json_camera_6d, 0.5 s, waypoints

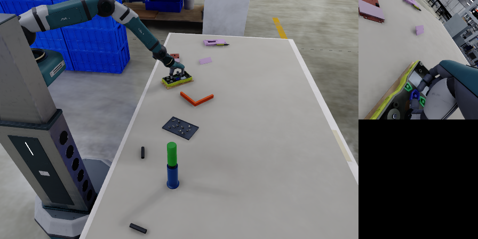R -8 -239 1446, 3 78 63, 86 -34 39, 10, tips 18 28 107, 18 63 108, 7 44 66. Base. Camera 1551, 0 -75 -66
{"arm": {"position": [-0.008, -0.239, 1.446], "rotation": [-0.517, -0.531, 0.672, 0.856, -0.343, 0.387], "gripper": 0.010, "thumb": [0.018, 0.028, 0.107], "index": [0.018, 0.063, 0.108], "middle": [0.007, 0.044, 0.066]}, "base": [0.000, 0.000, 0.000]}

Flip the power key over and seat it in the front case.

{"arm": {"position": [-0.008, -0.240, 1.446], "rotation": [-0.505, -0.540, 0.674, 0.863, -0.336, 0.377], "gripper": 0.019, "thumb": [0.017, 0.023, 0.107], "index": [0.016, 0.071, 0.108], "middle": [0.007, 0.044, 0.073]}, "base": [0.000, 0.000, 0.001]}
